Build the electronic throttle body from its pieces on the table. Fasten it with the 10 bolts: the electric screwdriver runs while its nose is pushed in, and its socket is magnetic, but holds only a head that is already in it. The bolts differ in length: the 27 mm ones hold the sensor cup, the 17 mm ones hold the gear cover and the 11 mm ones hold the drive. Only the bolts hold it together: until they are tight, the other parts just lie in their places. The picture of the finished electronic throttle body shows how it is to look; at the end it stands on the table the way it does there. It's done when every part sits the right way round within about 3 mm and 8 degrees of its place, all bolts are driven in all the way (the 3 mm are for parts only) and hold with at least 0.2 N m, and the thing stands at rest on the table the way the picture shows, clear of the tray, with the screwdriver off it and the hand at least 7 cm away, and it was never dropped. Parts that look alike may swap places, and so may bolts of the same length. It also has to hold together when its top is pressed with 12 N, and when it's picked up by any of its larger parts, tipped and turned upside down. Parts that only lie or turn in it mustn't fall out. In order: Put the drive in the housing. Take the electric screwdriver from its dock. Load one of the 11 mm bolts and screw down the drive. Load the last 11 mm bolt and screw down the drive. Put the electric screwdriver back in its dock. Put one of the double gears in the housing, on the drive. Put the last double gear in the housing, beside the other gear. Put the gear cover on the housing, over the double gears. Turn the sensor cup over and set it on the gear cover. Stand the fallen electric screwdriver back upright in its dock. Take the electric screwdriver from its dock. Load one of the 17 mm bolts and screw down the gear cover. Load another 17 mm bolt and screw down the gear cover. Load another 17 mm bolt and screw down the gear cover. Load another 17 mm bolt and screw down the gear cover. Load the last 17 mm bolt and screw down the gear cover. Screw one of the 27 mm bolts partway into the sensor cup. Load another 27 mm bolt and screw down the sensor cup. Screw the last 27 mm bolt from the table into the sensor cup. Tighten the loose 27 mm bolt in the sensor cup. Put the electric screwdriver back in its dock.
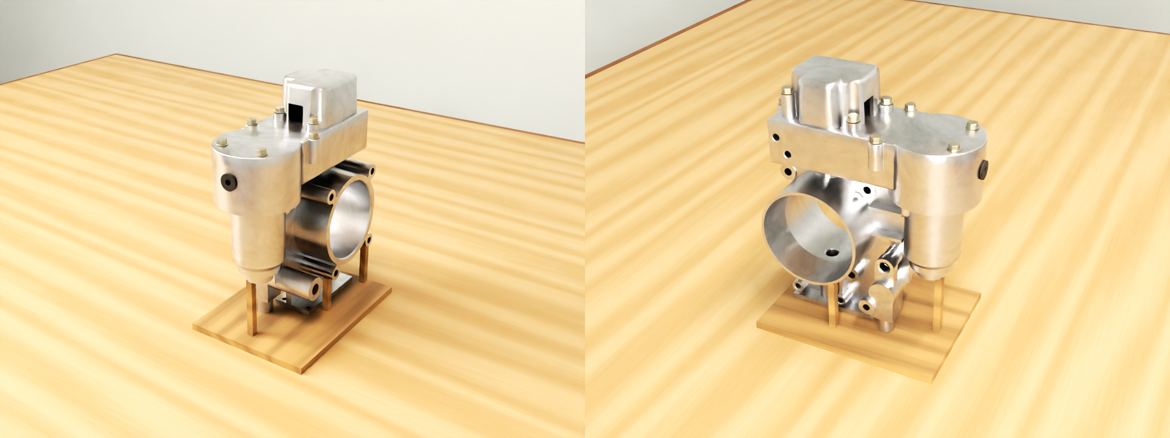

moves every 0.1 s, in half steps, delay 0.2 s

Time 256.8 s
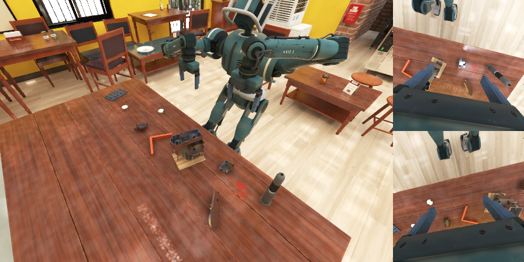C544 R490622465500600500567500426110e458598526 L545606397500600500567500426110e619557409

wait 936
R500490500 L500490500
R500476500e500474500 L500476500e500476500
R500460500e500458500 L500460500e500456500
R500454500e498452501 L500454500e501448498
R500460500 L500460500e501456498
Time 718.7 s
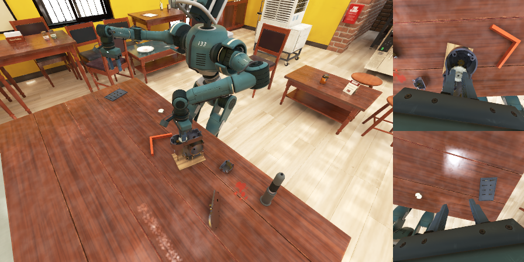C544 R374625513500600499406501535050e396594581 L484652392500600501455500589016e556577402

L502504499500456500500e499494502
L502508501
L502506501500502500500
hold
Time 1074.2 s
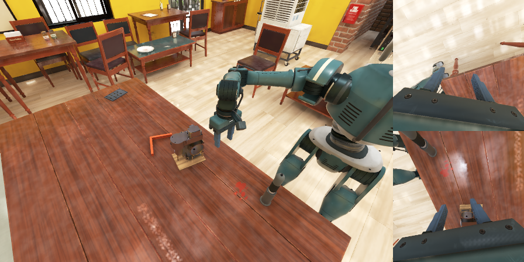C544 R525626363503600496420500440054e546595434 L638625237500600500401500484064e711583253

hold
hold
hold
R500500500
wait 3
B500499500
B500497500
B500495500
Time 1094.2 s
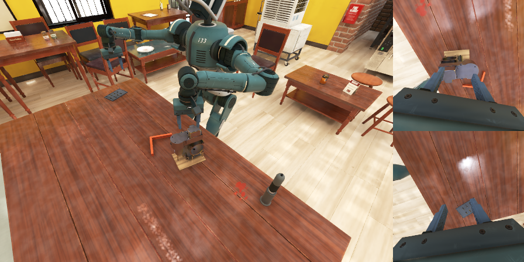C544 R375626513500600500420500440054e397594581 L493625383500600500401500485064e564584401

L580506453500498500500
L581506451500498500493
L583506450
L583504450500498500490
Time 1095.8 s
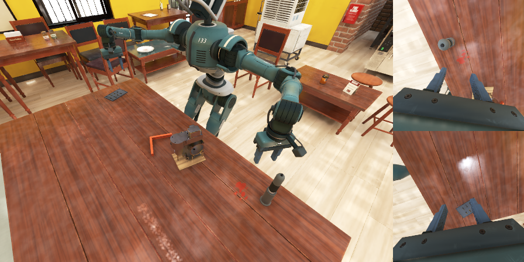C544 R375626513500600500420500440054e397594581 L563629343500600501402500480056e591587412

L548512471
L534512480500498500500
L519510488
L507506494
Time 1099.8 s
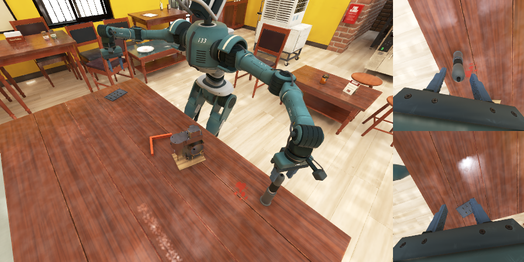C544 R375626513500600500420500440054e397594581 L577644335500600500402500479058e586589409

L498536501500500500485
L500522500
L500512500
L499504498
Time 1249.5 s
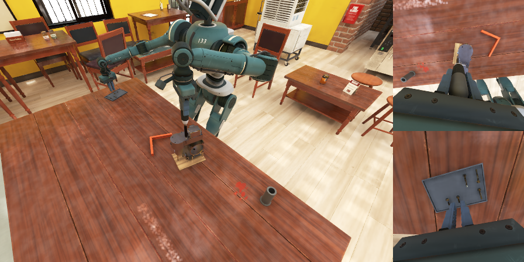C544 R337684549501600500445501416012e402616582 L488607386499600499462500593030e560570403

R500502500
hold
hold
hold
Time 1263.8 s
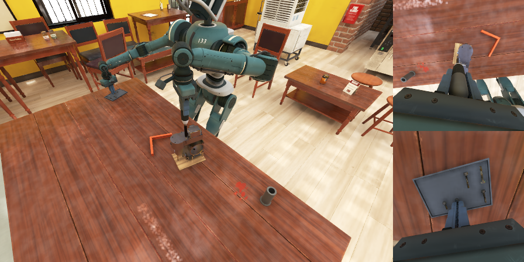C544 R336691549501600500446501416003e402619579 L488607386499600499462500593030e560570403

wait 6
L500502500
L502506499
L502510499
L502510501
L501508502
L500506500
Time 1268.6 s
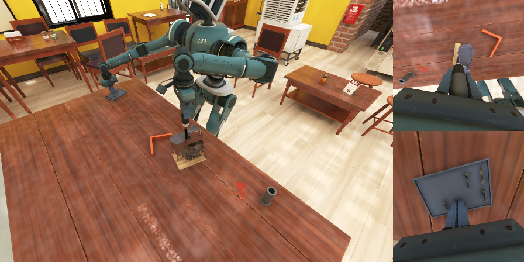C544 R336691549501600500446501416003e402619579 L488612386499600499462500593030e561572402

L500514500
hold
L500510500
L500512500
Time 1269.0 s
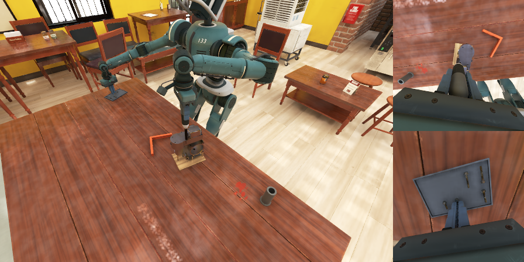C544 R336691549501600500446501416003e402619579 L488613386499600499462501593030e561572402

hold
L500512500
L500514500
hold
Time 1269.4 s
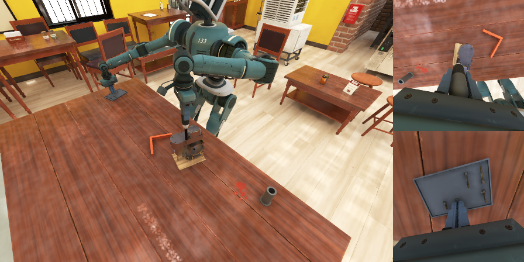C544 R336691549501600500446500416003e402619579 L488613386499600499462501593030e561572402

hold
hold
hold
hold
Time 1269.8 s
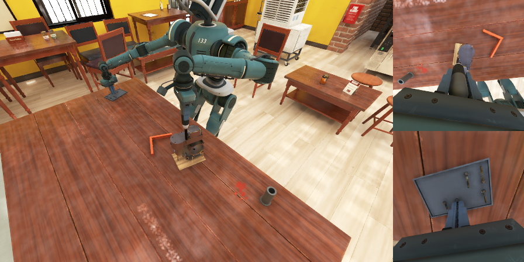C544 R336691549501600500446500416003e402619579 L488613386499600499462501593030e561572402

L500514500
hold
hold
hold
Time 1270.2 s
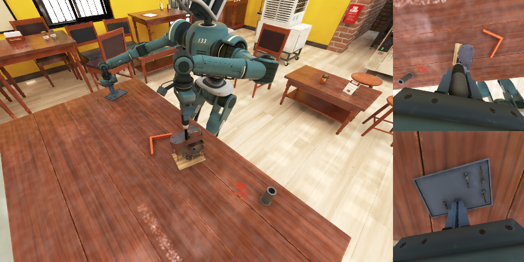C544 R336691549501600500446500416003e402619579 L488613386499600499462501593030e561572402

hold
L500514500
hold
hold
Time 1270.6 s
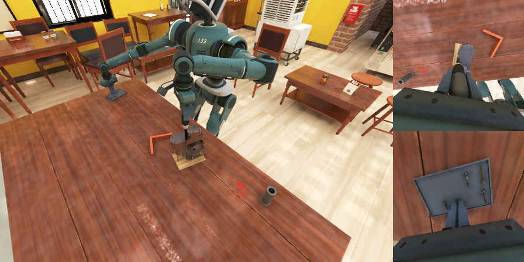C544 R336691549501600500446500416003e402619579 L488614386499600499462501593030e561572402

hold
hold
L500514500
hold
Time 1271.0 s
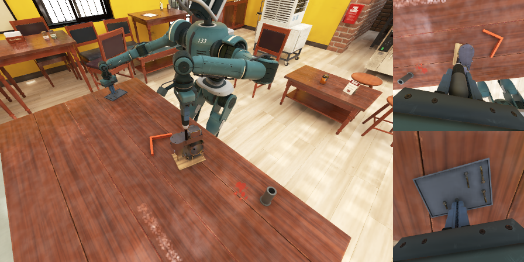C544 R336691549501600500446500416003e402619579 L488614386499600499462501593030e561572402

hold
hold
hold
L500514500
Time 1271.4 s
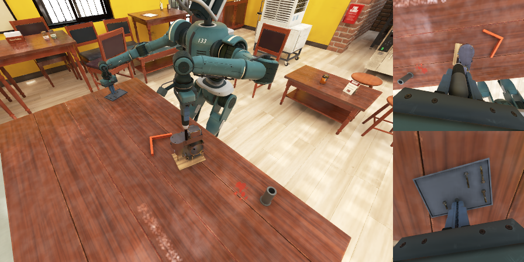C544 R336691549501600500446500416003e402619579 L488614386499600499462501593030e561572402

hold
hold
hold
L499514498
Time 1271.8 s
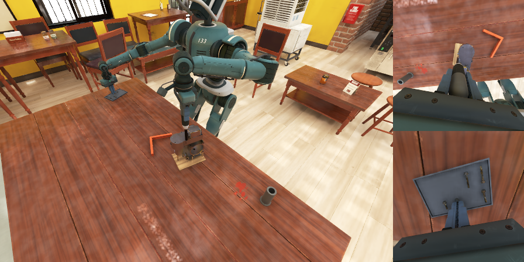C544 R336691549501600500446500416003e402619579 L488614386499600499462501593030e561573402

hold
L500514500
hold
hold
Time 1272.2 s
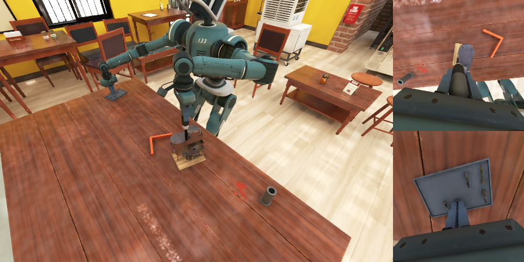C544 R336691549501600500446500416003e402619579 L488614386499600499462501593030e561573402

hold
hold
L500514500
hold
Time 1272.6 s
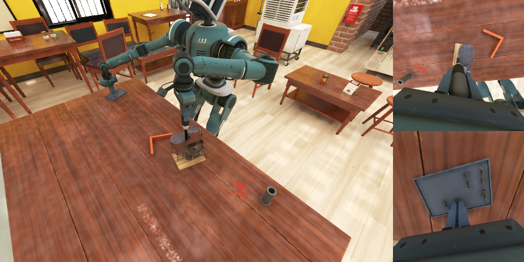C544 R336691549501600500446500416003e402619579 L488614386499600499462501593030e561573402

hold
L499514498
hold
L500514500
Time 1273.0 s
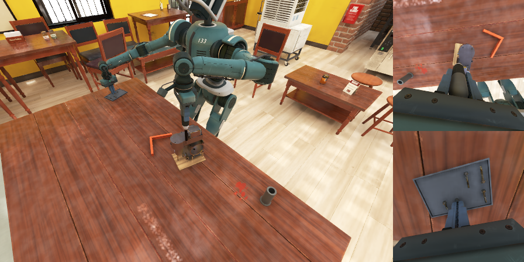C544 R336691549501600500446500416003e402619579 L488615386499600499462501593030e561573402

hold
L500516500
hold
L500514500
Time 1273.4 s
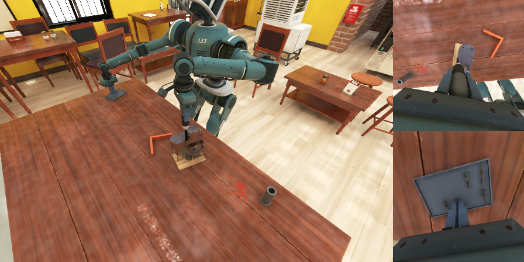C544 R336691549501600500446500416003e402619579 L488615386499600499462501592030e561573402

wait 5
Le466638483
Re501500504
R499500498500500500500 Le478606490
Re501492498
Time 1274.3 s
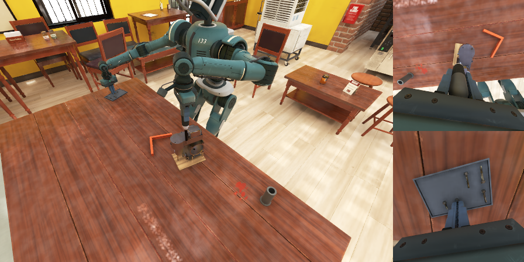C544 R336691549501600500446500416003e402619580 L488615386500600498463502593030e560577401

hold
hold
hold
hold
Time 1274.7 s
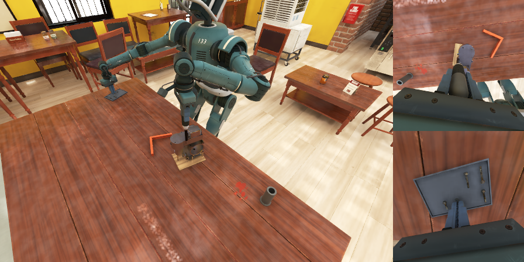C544 R336691549500600500446500416003e402618580 L488615386498600499462501593030e557589400

hold
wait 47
R500498500 L500510500
R500494500 L500508500
R499486498 L500504500
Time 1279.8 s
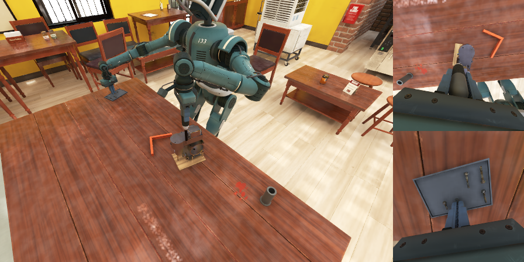C544 R336691549501600500446500416003e402619580 L488615386499600499462501593030e557589400

R501476496 L502496499e500492500
R508466491498500499500 L502484499e500480500
R520456484494502495500e504490526 L502468499e498470501
R538456474491502490500 L499450504e494462502
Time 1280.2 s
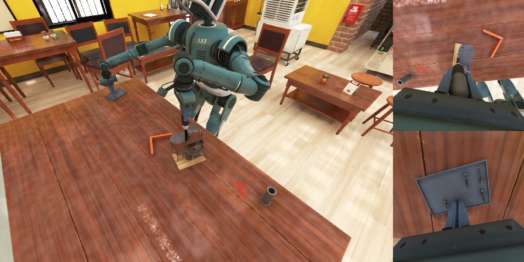C544 R336688549501600500446500416003e402617581 L488614386499600499462501593030e557588400

R554458465487502485500 L495444512500496500500e492458502
R565458453482504482500 L489444520500490500500e491450505
R577464442480506481500 L483452534500482500500e489450505
R586468437479506479500 L475458549500474500500e486450508
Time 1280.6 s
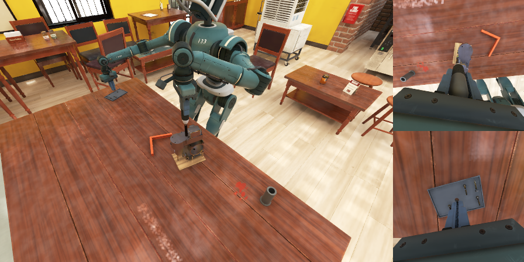C544 R343679543506600494445498416003e403615587 L488606387499600499461500592030e556581400

R587466436479506477500 L467466564500468500500e483444511
R589466436478506475500 L465476577500462500500e481442514
R589464434478506475500 L461480587500458500500e475442516
R591464433479504477500 L460484589500456500500
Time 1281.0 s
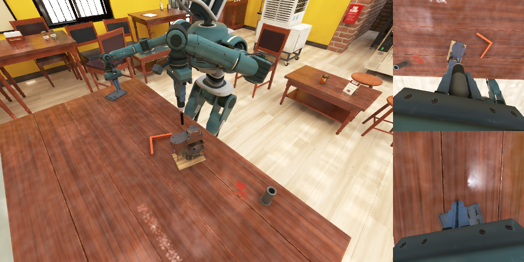C544 R360671530519596479441494420003e405615593 L483597396500600499445500584030e553570402

R591466433479504477500 L458488590500454500500
R591464433478506475500 L456490590500454500500
R589464434478506475500 L456490590500454500500e449464519
R589466434478504475500 L458488590502452499500
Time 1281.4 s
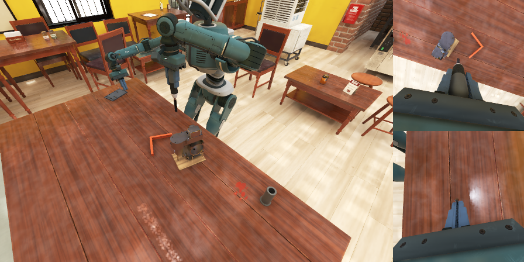C544 R379663516533587464437492423003e407616596 L474594415500600499422501562030e546560405

R589466436478504475500 L456486590502454499500
R589464436480504475500 L454484591501454502500
R587464434480504477500 L456484590500454500500
R586464433480504477500 L457486588500454500500
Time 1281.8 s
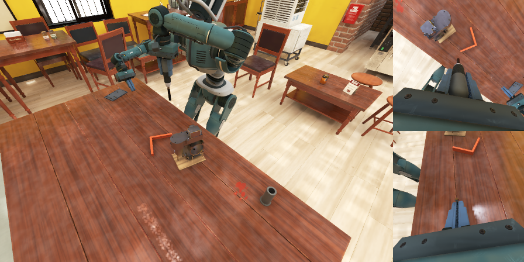C544 R398656502546573449432492427003e409619596 L465591435501600499405501532030e534552410

R584464437480504477500 L459490581500458500500
R582462440480504477500 L463490574501462502500
R585462441480502477500 L472490560500468500500
R585460441480502475500 L480492546500476500500
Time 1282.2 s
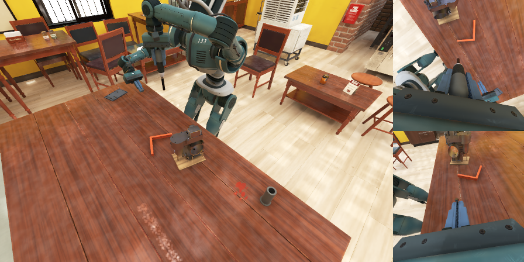C544 R417648488555556439429494430003e411626593 L456589453501600499400501499030e521545419

R581462442480502475500 L486494531500484500500
R577462444480502477500 L493496517501490502500
R574462447483502478500 L498496507
R564464456486502481500
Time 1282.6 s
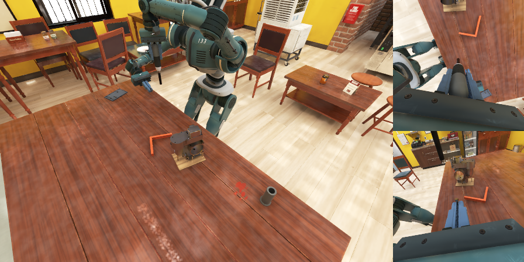C544 R435640476563536431427497432003e414634586 L451587464501600499402501481030e514541426

R550470466487502485500 L500498500
R536478475491502490500
R520484484496500495500
R508490493497500497500
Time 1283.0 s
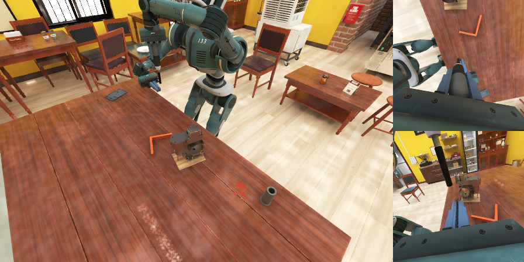C544 R448632466566519427426499433003e417641578 L451587465500600499402500479030e514541426

R504496499
R502498499500500500500
hold
hold
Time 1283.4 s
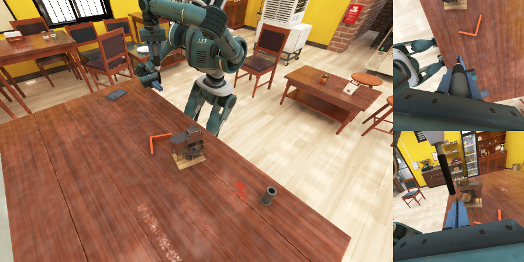C544 R451630464566515426426500433003e418643576 L450587465500600499402500479030e514541426

hold
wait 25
R499496502
R499492504
R500490506
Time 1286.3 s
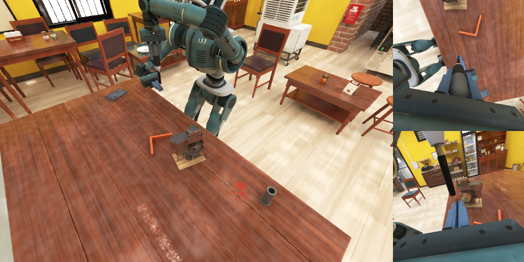C544 R451630463566516427426500433003e418643576 L450587465500600499402500479030e514541426

R498490507
R498490507
R499490504
R501490502
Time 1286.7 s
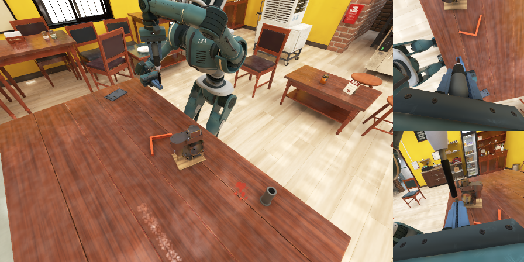C544 R451628465566516427426500433003e417642577 L450587465500600499402500479030e514541426

R502492499
R501496498
R502498499
R502498501
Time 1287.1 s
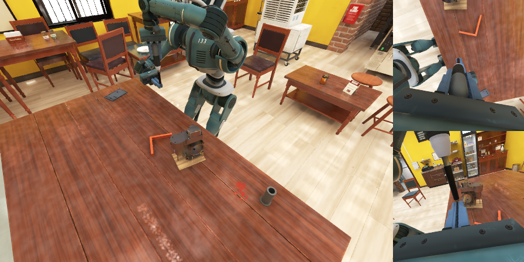C544 R451626465566516427426500433003e416641577 L450587465500600499402500479030e514541426

R501496504
R499496504 L500500500500500500500
R496496501
R495498497
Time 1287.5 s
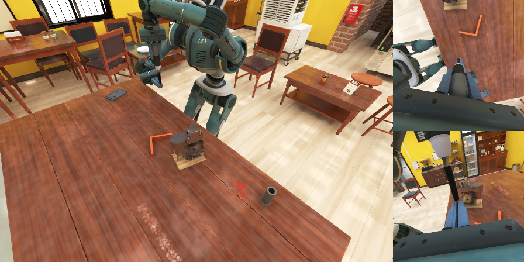C544 R451626465566516427426500433003e416641577 L451587465501600499402501479030e514541426

R499496496 L500500500498512499500
R501496498 L500500500499530498500
L500502500499550498500
L500502500500566500500
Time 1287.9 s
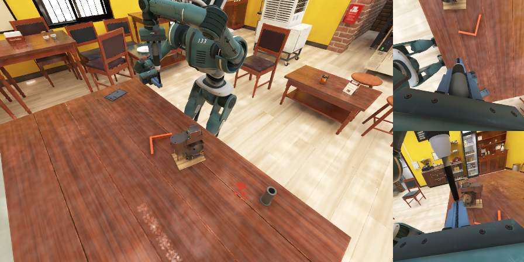C544 R451625465566516427426500433003e416641577 L450587465500600499402500482030e514541426

R501500502 L498500501500578500500
L498500501502588499500
L498500501500594500500
L498498501500594500500
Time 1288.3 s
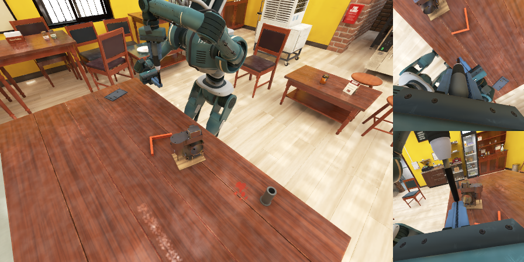C544 R451625465566516427426500433003e416641577 L450587465500600499404500528030e512545424

L499498502500586500500
L499500502500578500500
L499500502500552500500
hold
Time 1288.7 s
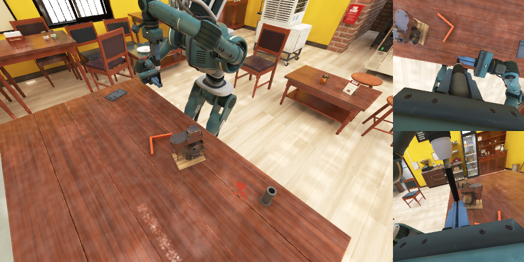C544 R451625465566516426426500433003e416641577 L450587465500600499442501582030e509550422

hold
hold
Re494494502 Le494512495
hold
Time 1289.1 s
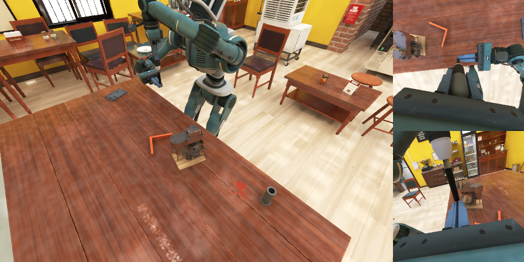C544 R451625465566516427426500433003e416641577 L450587465500600499462501593030e508552422

hold
L500498500
hold
hold
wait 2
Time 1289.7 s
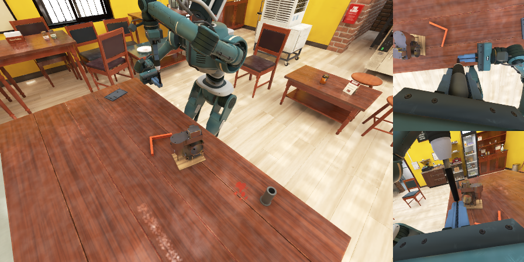C544 R451625465566516427426500433003e415640577 L450587465500600499462501593030e507553421

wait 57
R500500500500500500515
R500500500500500500504
R500500500500500500503
hold
R500500500500500500503
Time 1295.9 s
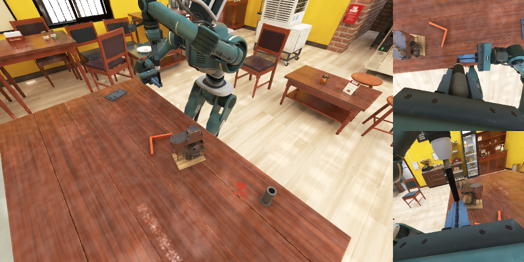C544 R451625465566516427426500433005e415640577 L450587465500600499462501592030e507553421

hold
hold
R497500503
R494498508
R486496517 L501498496
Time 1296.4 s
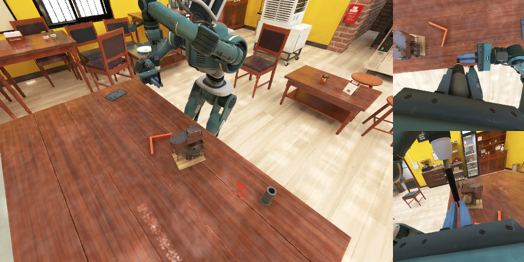C544 R451625465566516427426500433009e415640577 L450587465500600499462501592030e507553421

R480496525501500502500 L503500491e511492497
R468502533503500503500 L508502479e524486491
R456508540506498507500 L514502464
R443518548510498512500 L519504446e540504473
